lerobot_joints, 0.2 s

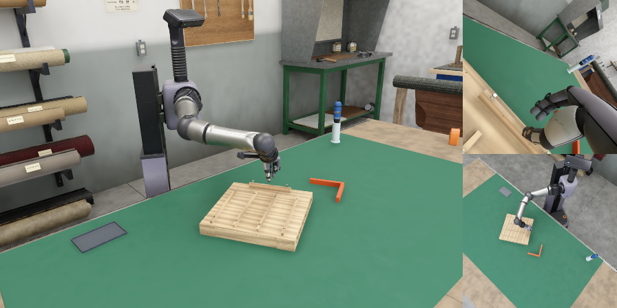R joints 118 98 61 64 -51 -90 -95, 336 -524 92, 4 7 -100, 50 86 8, 19, tips 13 24 105, 20 55 106, 6 55 105, -8 34 56. Torso joints 686. Base. Camera 45 -1686 654, 12 92 -37, 99 -15 -4
{"j1.pos": 117.6, "j2.pos": 98.4, "j3.pos": 60.8, "j4.pos": 64.0, "j5.pos": -51.3, "j6.pos": -89.5, "j7.pos": -94.8, "grip.pos": 24, "thumb_x.pos": 12.9, "thumb_y.pos": 23.6, "thumb_z.pos": 104.6, "index_x.pos": 19.7, "index_y.pos": 55.4, "index_z.pos": 105.9, "middle_x.pos": 5.5, "middle_y.pos": 55.2, "middle_z.pos": 105.1, "ring_x.pos": -8.3, "ring_y.pos": 33.8, "ring_z.pos": 55.6, "t1.pos": 685.7, "forward.pos": 0.0, "left.pos": 0.0, "turn_left.pos": 0.0}

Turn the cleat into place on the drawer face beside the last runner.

{"j1.pos": 117.2, "j2.pos": 98.0, "j3.pos": 59.4, "j4.pos": 63.2, "j5.pos": -50.3, "j6.pos": -88.6, "j7.pos": -96.1, "grip.pos": 24, "thumb_x.pos": 13.0, "thumb_y.pos": 23.4, "thumb_z.pos": 104.7, "index_x.pos": 19.6, "index_y.pos": 55.3, "index_z.pos": 105.9, "middle_x.pos": 5.5, "middle_y.pos": 55.4, "middle_z.pos": 105.1, "ring_x.pos": -8.3, "ring_y.pos": 34.0, "ring_z.pos": 56.2, "t1.pos": 685.7, "forward.pos": -0.2, "left.pos": -0.2, "turn_left.pos": 0.0}
